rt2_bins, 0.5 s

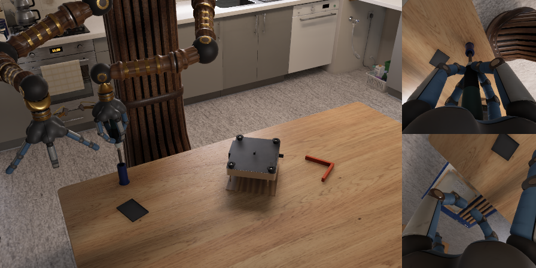R 599 -589 1059, -1 0 -100, 100 -2 -1, 16, tips 0 -18 163, 146 0 157, 0 17 163, -144 0 160. L 428 -339 991, 1 2 -100, -97 -24 -1, 21, tips 0 20 177, 13 -9 176, -14 -21 177, -25 13 176. Base. Camera 1850 -609 1832, -78 36 -51, 44 90 -4

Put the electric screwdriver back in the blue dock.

0 128 128 128 128 128 128 234 128 128 128 128 128 128 128 128 128 128 128 128 125 127 97 127 129 128 247 128 128 128 128 128 128 128 128 128 128 128 128 128 128 128
